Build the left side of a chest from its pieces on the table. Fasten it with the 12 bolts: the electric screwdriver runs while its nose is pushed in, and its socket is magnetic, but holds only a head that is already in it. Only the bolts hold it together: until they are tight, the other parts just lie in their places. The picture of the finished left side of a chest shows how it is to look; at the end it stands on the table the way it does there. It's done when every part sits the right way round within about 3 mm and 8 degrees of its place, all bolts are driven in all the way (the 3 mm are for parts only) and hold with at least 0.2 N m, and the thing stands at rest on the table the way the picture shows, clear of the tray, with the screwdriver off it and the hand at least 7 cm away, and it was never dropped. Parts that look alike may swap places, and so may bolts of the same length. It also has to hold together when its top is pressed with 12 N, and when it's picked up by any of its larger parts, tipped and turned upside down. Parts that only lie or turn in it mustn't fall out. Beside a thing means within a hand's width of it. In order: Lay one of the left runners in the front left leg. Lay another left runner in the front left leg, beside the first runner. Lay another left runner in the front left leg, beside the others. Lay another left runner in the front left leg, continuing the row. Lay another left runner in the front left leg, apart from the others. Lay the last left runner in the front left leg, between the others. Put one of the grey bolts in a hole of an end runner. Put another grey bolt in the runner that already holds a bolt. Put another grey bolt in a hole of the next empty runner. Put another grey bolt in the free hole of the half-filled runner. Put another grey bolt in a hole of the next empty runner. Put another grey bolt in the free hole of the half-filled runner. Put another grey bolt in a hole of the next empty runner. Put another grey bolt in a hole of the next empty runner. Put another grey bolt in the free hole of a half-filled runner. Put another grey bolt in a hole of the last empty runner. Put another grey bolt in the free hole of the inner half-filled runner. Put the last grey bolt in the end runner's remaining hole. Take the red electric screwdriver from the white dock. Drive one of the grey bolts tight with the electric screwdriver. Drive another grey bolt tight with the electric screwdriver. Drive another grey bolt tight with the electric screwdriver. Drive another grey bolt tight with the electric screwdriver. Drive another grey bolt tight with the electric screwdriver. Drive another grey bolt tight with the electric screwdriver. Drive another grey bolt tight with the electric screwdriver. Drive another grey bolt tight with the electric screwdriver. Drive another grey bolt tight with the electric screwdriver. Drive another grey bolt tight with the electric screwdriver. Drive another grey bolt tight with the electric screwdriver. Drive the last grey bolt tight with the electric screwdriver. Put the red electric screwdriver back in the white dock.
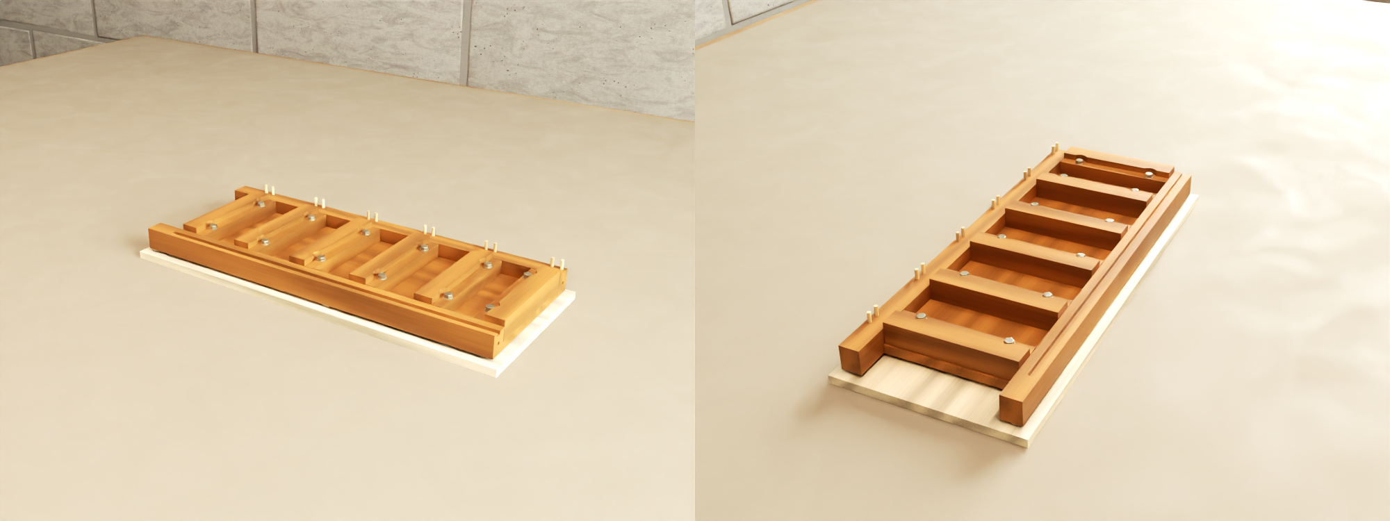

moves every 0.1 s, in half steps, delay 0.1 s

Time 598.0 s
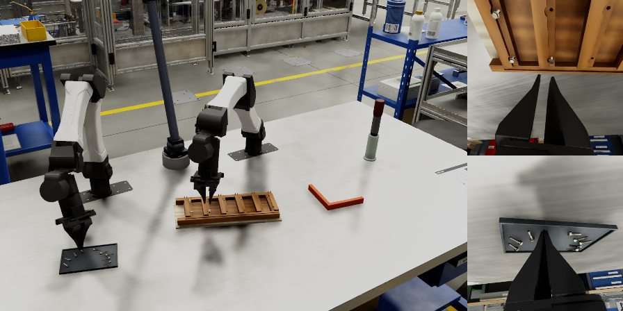C528 R403716507534587464578495562002 L488706545494598481600505496013

R533458498492482498500 L439522441496466555500
R556458502486468497500 L439516438498464561504
R581466511482454495500 L440502436499466564500
R595474519479446493500 L445494439500470564500
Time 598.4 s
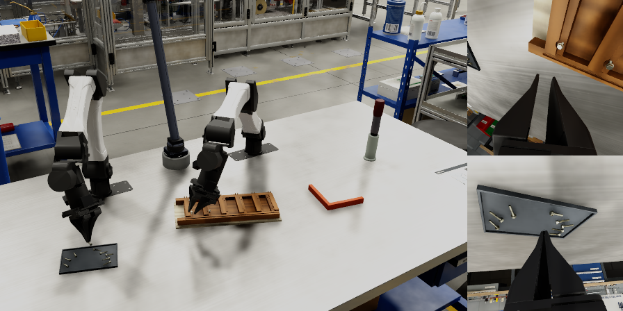C528 R413709507543583464565499576002 L476708534460588474588545518017

R604480531478440490500 L453484441506474567500
R605480538478440490500 L460476445509478569500
R602476544476440489500 L471466454512484569500
R598472551477442487500 L479464463512490564503
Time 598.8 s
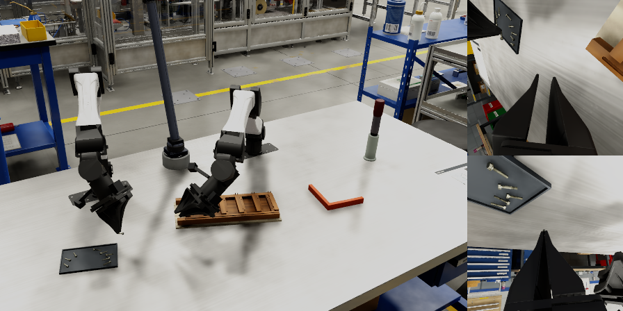C528 R433705514561575474529509595002 L467702524429563470555577533017

R590474556478444485500 L480470470511494550500
R581478555480448486500 L479484477508498534495
R563484547483460490500 L478498483504500518500
R544488536488472493500 L479506488
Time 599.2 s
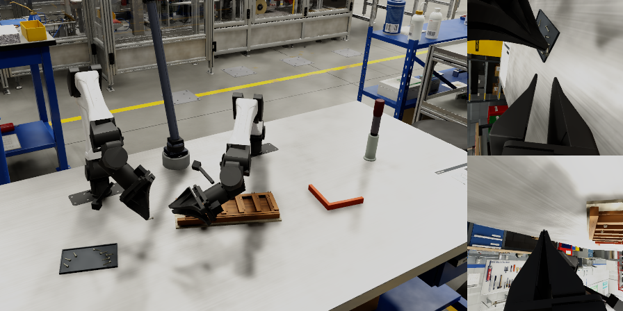C528 R449701524574566488497521598002 L462697519415545471532586538020

R523492520494484494500 L483506493499500502505
R511496509
hold
L496504500
